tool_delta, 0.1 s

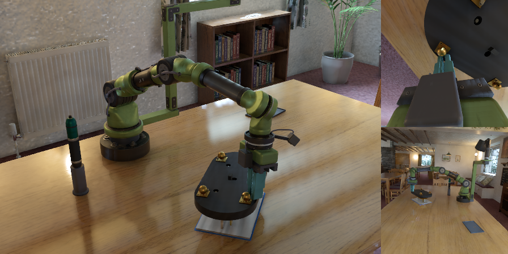R 146 601 927, -4 99 -9, -43 7 90, 6. Camera 718, -1 42 91, 100 2 0

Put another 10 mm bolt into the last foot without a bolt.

R500500500500500500515
